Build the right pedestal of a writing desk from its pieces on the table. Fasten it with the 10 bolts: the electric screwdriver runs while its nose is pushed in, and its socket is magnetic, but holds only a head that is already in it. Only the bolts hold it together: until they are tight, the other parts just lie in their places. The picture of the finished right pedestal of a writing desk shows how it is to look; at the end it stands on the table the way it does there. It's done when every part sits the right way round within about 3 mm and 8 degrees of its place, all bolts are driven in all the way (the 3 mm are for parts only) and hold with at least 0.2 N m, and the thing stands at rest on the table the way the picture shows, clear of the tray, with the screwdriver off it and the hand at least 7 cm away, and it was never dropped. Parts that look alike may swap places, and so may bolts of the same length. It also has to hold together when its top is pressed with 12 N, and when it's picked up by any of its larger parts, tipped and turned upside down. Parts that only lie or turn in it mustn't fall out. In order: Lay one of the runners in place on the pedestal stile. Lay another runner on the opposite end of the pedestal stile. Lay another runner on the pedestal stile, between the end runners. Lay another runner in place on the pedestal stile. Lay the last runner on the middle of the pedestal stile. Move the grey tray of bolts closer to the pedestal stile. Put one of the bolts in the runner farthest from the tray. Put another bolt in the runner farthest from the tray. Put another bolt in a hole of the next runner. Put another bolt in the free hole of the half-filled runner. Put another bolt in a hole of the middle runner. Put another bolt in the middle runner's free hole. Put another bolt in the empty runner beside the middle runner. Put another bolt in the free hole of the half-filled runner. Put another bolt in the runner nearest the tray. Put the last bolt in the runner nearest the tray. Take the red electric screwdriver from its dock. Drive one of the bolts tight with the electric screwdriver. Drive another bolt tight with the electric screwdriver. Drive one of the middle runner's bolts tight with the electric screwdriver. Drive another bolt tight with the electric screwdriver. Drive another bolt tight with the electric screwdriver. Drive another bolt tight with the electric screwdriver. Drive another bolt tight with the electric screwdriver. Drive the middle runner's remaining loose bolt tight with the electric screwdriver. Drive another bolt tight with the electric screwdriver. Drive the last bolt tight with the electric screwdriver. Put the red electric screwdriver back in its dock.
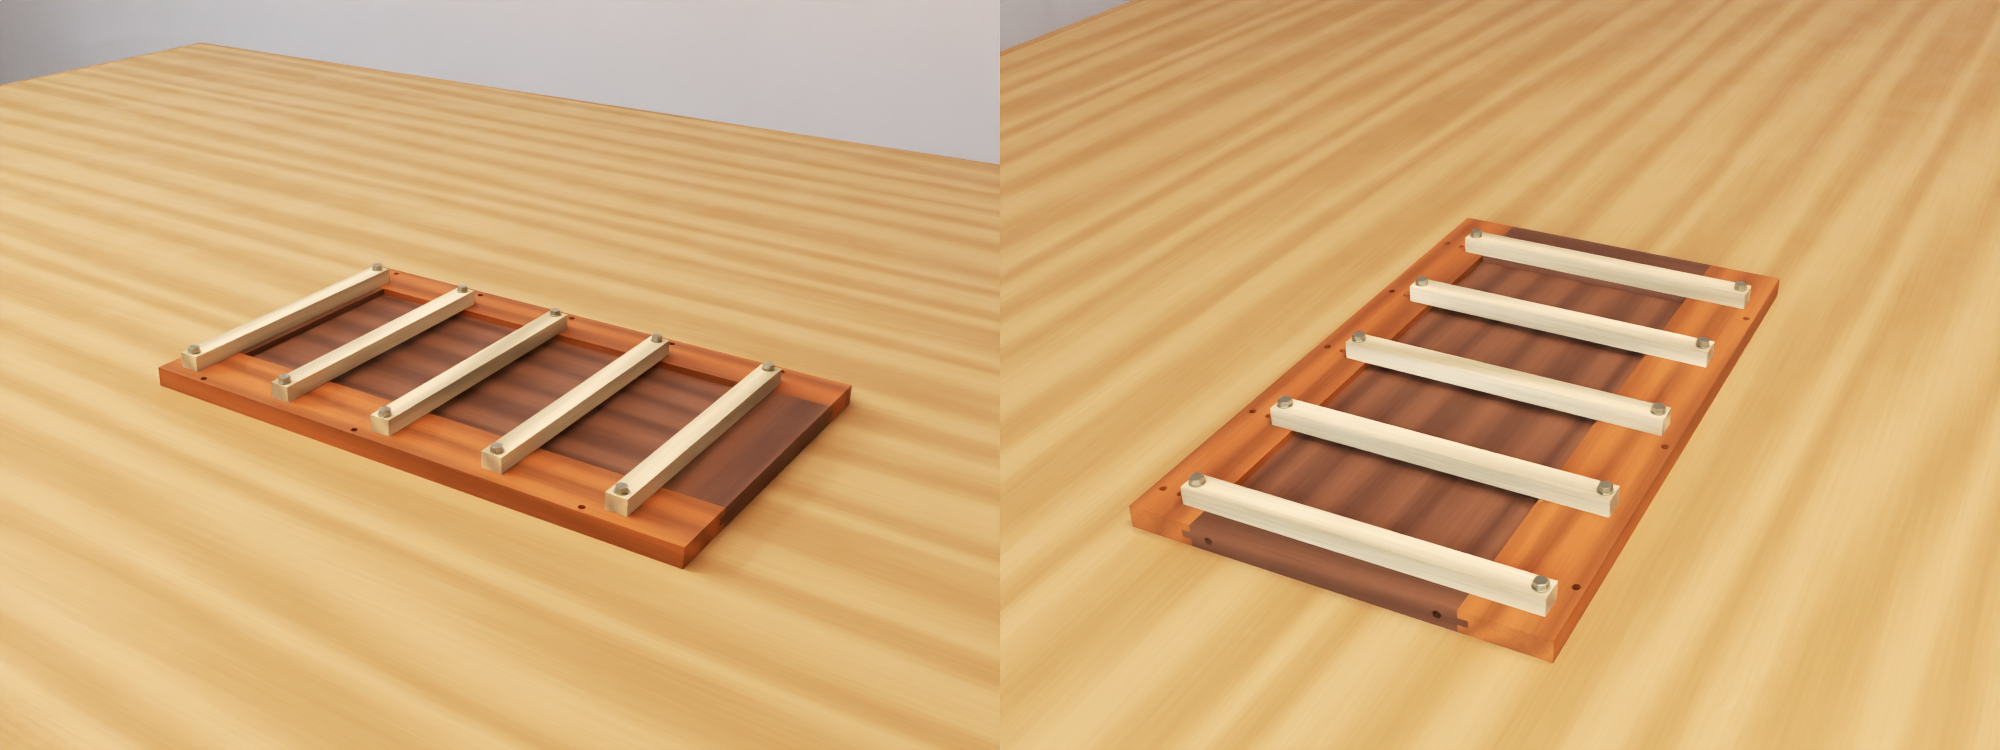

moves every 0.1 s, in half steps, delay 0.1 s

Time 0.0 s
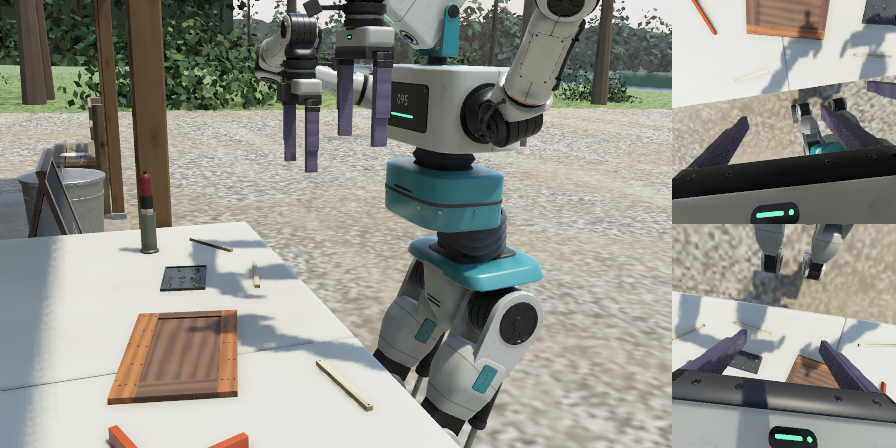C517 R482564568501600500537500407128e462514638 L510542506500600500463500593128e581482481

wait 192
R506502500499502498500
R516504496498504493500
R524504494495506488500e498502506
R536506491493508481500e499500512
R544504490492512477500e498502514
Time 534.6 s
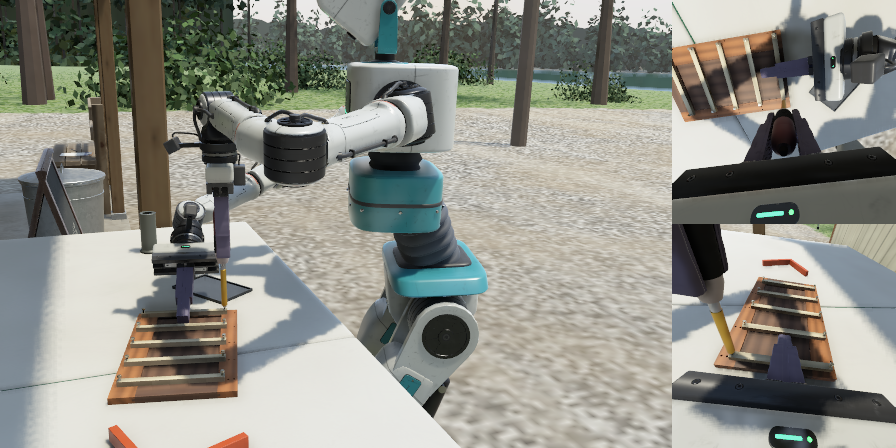C517 R431628516514549414401501485000e466577632 L448600529501600500484500599030e486541464

R501530504 L500502500501500498500
R500532506 L500502500
R500534508
hold
hold
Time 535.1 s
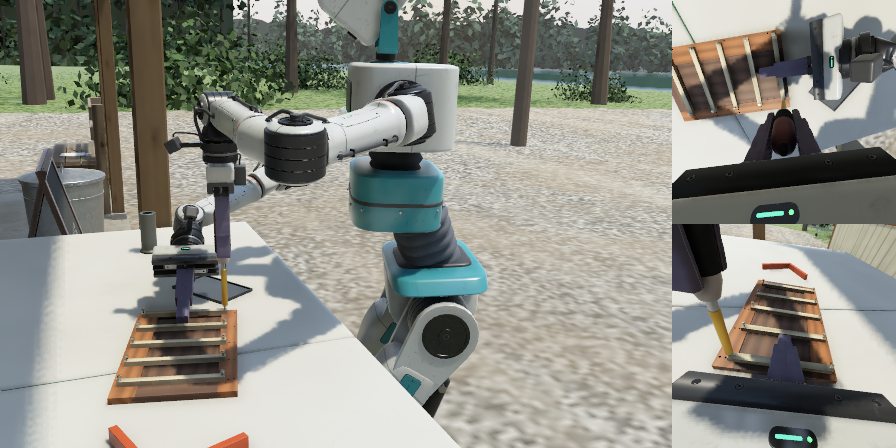C517 R431628515514546412401500485000e467578630 L449600529501600500484500599030e486541465

hold
hold
hold
hold
hold
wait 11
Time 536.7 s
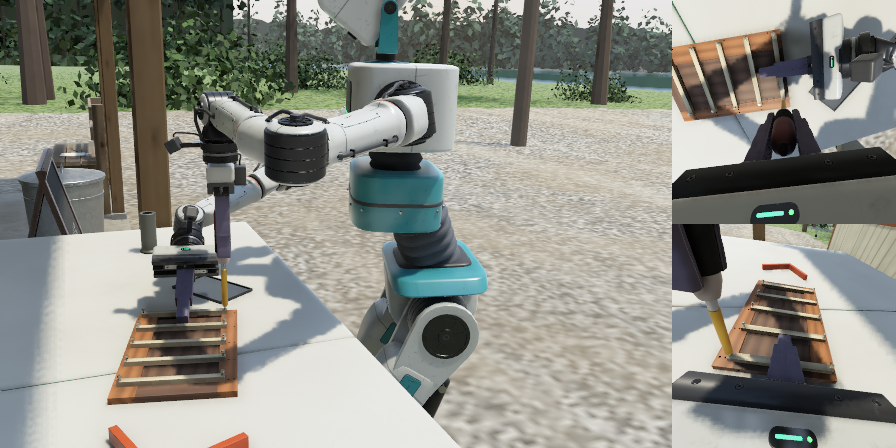C517 R431628515514546412401500485000e467578630 L449600529501600500484500599030e486541465

hold
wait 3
L499502498
hold
L501502498
L502502501
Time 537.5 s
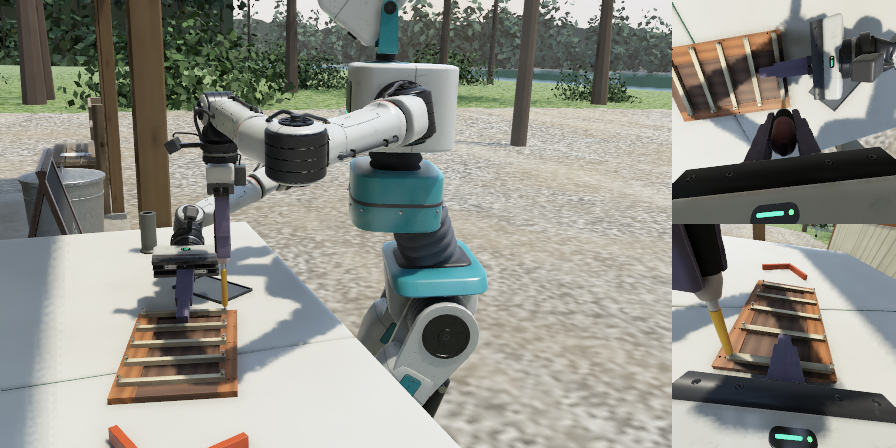C517 R431628515514546412401500485000e467578630 L449600529501600500484500599030e486541464

L501502502
L499502504
L498502501
L496502501
L496502499
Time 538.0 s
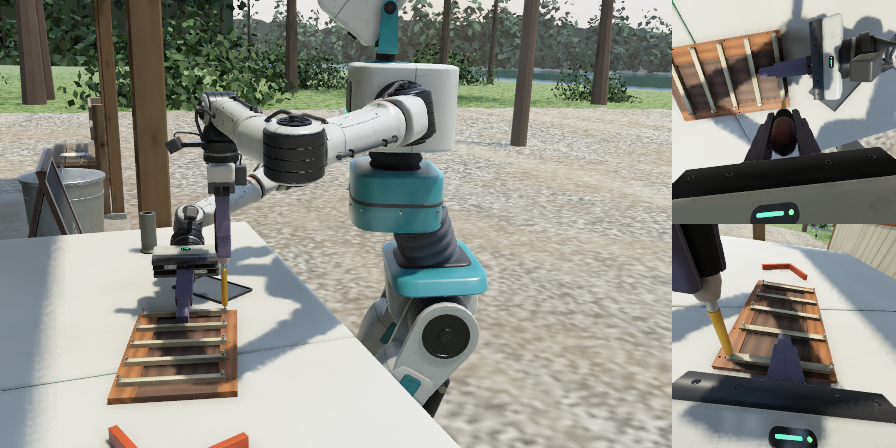C517 R431628515514546412401500485000e467578630 L449600529501600499484501599030e486541465

L497502497
L499502498
L501502498
L501506498
L500510500
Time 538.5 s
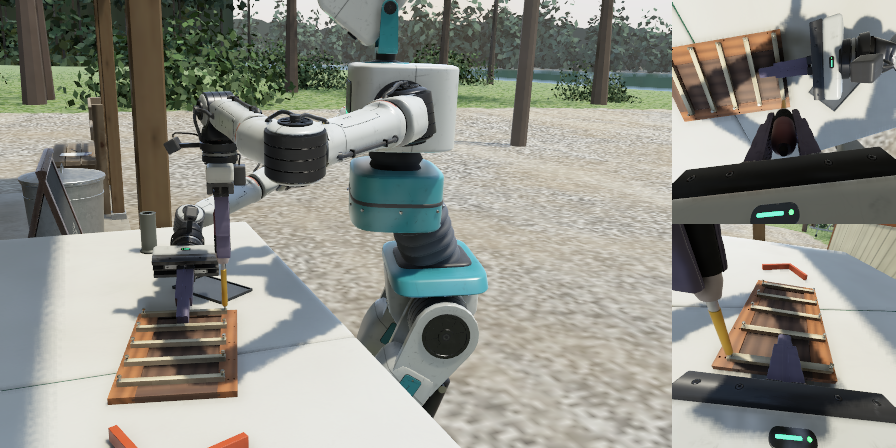C517 R431628515514546412401500485000e467578630 L448600529501600500484500599030e486541465

hold
hold
L499508498501500498500
L499506498
L500502500
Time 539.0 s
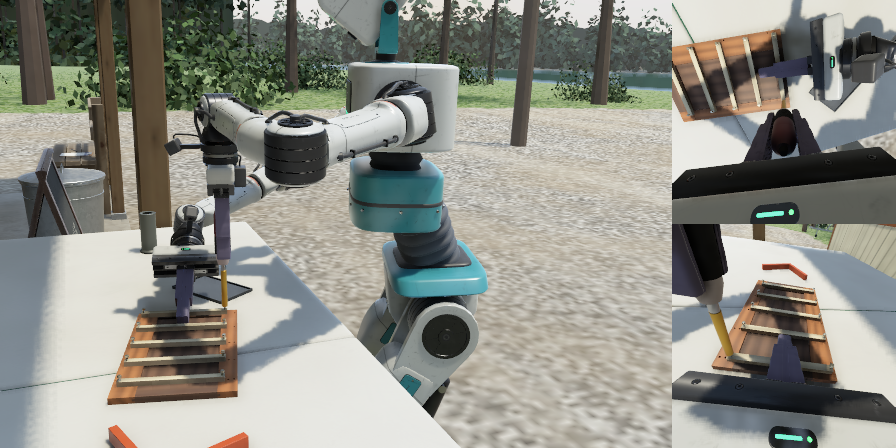C517 R431628515514546412401500485000e467578630 L448600529501600500484500599030e486541465

L500498500
L500498500
hold
hold
hold
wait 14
